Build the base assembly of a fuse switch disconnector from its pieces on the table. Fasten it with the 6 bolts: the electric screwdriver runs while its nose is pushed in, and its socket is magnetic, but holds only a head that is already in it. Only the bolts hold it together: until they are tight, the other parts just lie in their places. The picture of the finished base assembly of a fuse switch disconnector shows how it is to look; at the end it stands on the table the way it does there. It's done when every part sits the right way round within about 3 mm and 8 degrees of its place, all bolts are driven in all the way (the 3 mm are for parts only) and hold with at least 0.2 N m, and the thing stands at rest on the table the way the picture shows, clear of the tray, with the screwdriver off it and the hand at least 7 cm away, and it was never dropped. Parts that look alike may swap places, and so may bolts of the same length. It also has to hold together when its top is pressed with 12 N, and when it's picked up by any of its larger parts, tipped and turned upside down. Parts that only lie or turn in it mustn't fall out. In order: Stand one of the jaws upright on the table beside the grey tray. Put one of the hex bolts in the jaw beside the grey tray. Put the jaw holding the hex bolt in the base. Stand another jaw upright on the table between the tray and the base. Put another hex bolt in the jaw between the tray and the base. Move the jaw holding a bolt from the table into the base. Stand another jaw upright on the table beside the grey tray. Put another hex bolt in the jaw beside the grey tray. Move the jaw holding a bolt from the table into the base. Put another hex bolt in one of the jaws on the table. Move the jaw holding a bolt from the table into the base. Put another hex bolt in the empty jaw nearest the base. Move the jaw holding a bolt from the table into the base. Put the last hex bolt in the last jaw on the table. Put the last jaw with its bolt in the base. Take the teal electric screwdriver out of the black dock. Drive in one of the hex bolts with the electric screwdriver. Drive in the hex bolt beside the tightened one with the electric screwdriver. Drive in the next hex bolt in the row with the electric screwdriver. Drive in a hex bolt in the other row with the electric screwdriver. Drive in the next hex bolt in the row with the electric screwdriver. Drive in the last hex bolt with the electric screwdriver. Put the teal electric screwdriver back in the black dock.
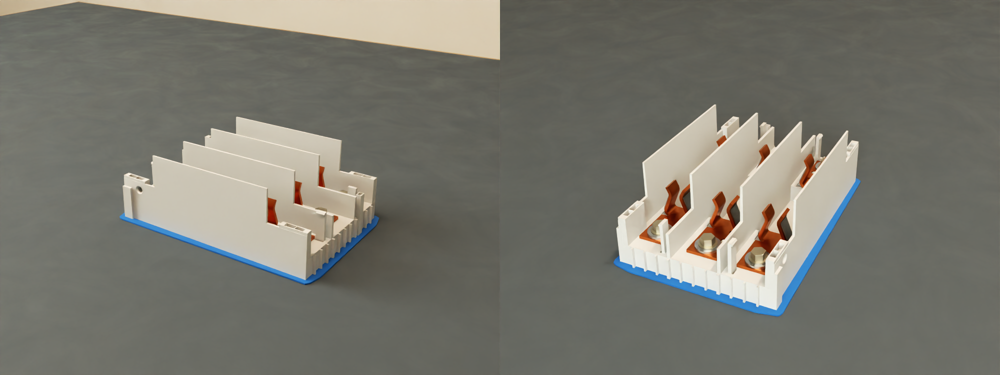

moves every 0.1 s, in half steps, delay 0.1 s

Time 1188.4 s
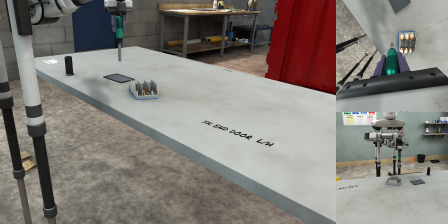C523 R443546584500600499588501548030e472490502

R417504568e516510611
R422504570
R424502572
R419502568e494510618
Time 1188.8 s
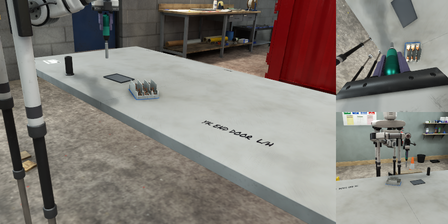C523 R426547599500600499588501548030e473490525

R415500565e488520619
R411498567
R412498573
R414494575
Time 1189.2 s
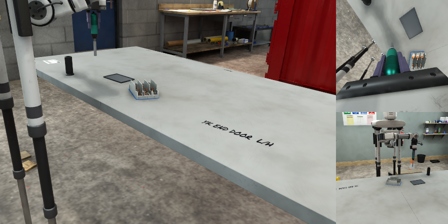C523 R409547613500600499588501548030e468491549

R418494572
R419492566e451520601
R419494560e451530597
R417496562500500500500
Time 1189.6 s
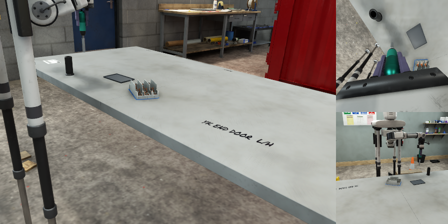C523 R392546627500600499588501548030e458493570

R415498569
R417504568
R425510564
R445522551
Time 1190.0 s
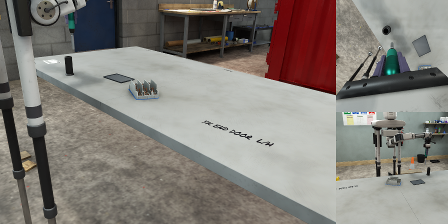C523 R375547641500600499588501548030e443493586

R462536534
R481536517
R492528506
R500514500
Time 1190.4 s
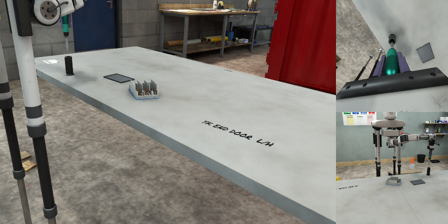C523 R367553647500600499588500548030e438496591

hold
hold
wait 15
R500502500
R502506500
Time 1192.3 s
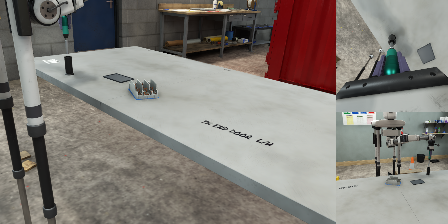C523 R367555647500600499588501548030e439497591

R500514500
R500520502502500498500
R498532502
R500546502
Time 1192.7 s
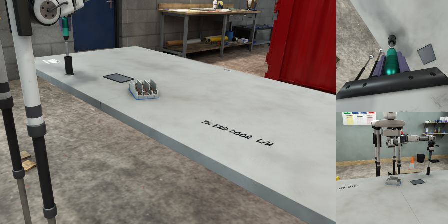C523 R367558647500600500588500548030e439498591

R498558500
R498564500
R498564500
R500564500
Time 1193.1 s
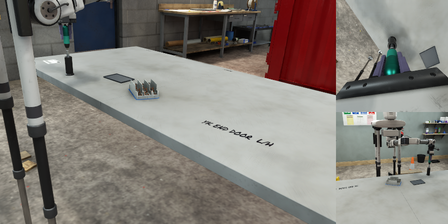C523 R367571647501600500588499548030e439505593

R500552500
R500540498
R500522498
R502512498
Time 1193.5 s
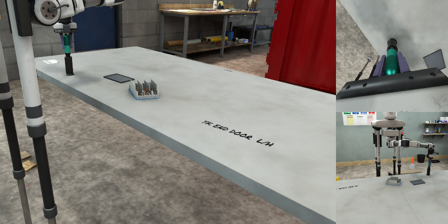C523 R367581647501600500588499548030e439509594

R500506498
hold
hold
hold
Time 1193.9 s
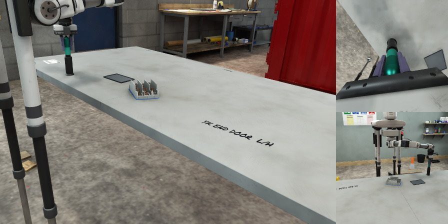C523 R368582647501600500588499548030e439509594

hold
R498502500498500502516
hold
hold
R498502500500500500500
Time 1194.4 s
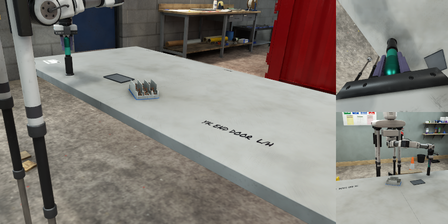C523 R367582647500600500588500548040e439509594

hold
hold
R502498500
R502488500
R502474498
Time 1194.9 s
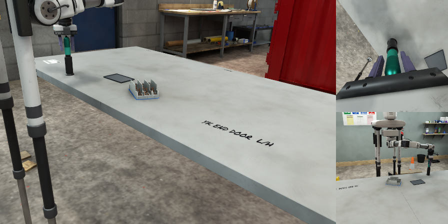C523 R367582647501600500588500548046e439509594

R500446498
R498424498e502470492
R498410500
R500414500
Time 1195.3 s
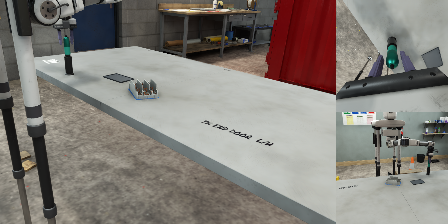C523 R367570647500600500588500548046e439503592

R502430500
R502454500
R502476500
hold
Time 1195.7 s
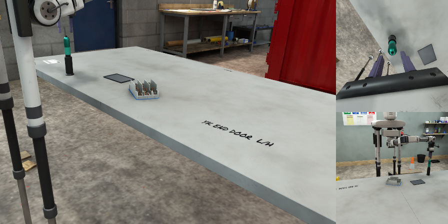C523 R367557647501600500588500548046e439498591

hold
hold
hold
hold
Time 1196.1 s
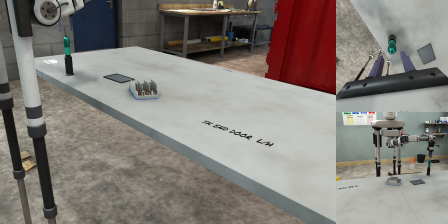C523 R368556647501600500588500548046e439498591

hold
hold
hold
hold
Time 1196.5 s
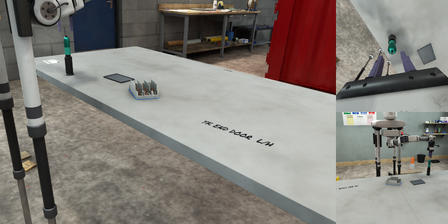C523 R368556647501600500588500548046e439498591

hold
hold
hold
hold
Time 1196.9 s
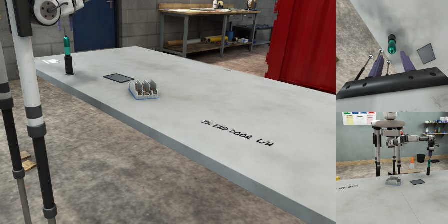C523 R368556647501600500588500548046e439498591

done
